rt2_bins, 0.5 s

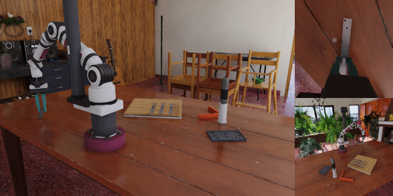R -15 476 53, 0 -2 -100, 82 -57 1, 17. Camera -596 -710 457, 75 60 -28, 63 -78 -1

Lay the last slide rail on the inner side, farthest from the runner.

0 180 89 129 116 121 24 218
